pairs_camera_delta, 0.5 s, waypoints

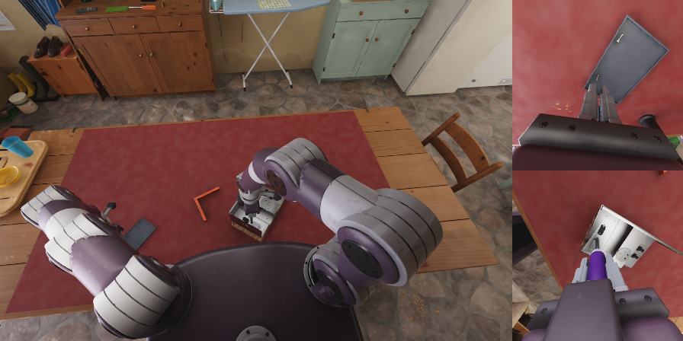R -18 149 829, 0 53 85, -13 -84 53, 31. L -580 289 931, -1 60 80, 98 18 -12, 9. Base. Camera 1752, 0 -54 -84

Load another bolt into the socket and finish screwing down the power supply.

R: position x=-1 y=+1 z=+0 grip=-10 | L: grip=+1 | base forward=+0 left=+0 turn_left=+0.0
